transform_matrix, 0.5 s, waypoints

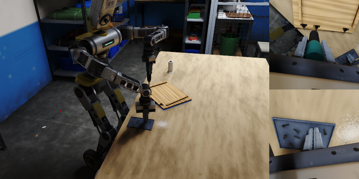R 515 -173 15, 0 0 -100, 77 64 0, 2. L 365 99 191, 1 1 -100, 83 -56 0, 36. Base. Camera 1139 -1091 888, -52 69 -51, 81 59 -4
right matrix: -0.641 0.768 -0.001 0.515 0.768 0.641 -0.001 -0.173 0.000 -0.001 -1.000 0.015; gripper: 0.002
left matrix: 0.561 0.828 0.006 0.365 0.828 -0.561 0.008 0.099 0.010 0.000 -1.000 0.191; gripper: 0.036
base: 0.000 0.000 0.000

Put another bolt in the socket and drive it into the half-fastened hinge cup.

right matrix: -0.639 0.769 -0.001 0.515 0.769 0.639 -0.001 -0.173 0.001 -0.001 -1.000 0.014; gripper: 0.000
left matrix: 0.559 0.829 0.004 0.367 0.829 -0.559 0.010 0.100 0.011 -0.003 -1.000 0.190; gripper: 0.026
